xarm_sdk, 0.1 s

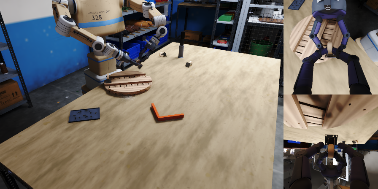R 488 -16 89, 25 80 -55, -96 30 -1, 38, tips 0 -27 146, 0 27 147. L 489 0 115, -16 -69 -71, -96 26 -4, 7, tips 0 10 145, 0 -14 145. Base. Camera 1427 -863 606, -63 59 -51, 68 73 0
right.set_servo_cartesian([487.7, -15.5, 88.8, -179.1, 56.8, -106.4])
right.set_gripper_position(254)
right.move_thumb(0.0, -27.0, 146.1)
right.move_index(0.0, 27.3, 146.7)
left.set_servo_cartesian([489.0, 0.3, 114.5, -176.7, -44.8, -107.6])
left.set_gripper_position(46)
left.move_thumb(0.0, 9.8, 145.0)
left.move_index(0.0, -13.6, 145.4)
base.move(0.0, 0.0, 0.0)

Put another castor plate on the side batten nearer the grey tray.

right.set_servo_cartesian([487.8, -15.6, 88.9, -179.1, 56.8, -106.4])
right.set_gripper_position(198)
right.move_thumb(0.0, -22.2, 146.1)
right.move_index(0.0, 22.4, 146.7)
left.set_servo_cartesian([489.0, 0.2, 114.7, -176.7, -44.8, -107.6])
left.set_gripper_position(0)
left.move_thumb(0.0, -9.7, 134.1)
left.move_index(0.0, 16.3, 128.5)
base.move(0.2, 0.3, 0.0)
